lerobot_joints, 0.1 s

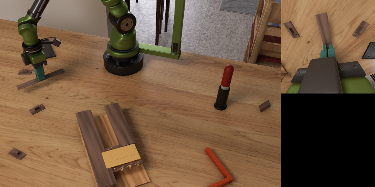R joints 46 21 -2 121 -10 44 -23, 233 -259 51, 0 0 -100, -61 -79 0, 7. Camera 1050 395 856, -70 -21 -68, -29 96 1
{"j1.pos": 45.8, "j2.pos": 20.7, "j3.pos": -2.2, "j4.pos": 121.2, "j5.pos": -10.5, "j6.pos": 44.1, "j7.pos": -22.6, "grip.pos": 7}

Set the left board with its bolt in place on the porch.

{"j1.pos": 37.1, "j2.pos": 16.8, "j3.pos": -3.9, "j4.pos": 122.9, "j5.pos": -10.7, "j6.pos": 46.8, "j7.pos": -4.8, "grip.pos": 0}
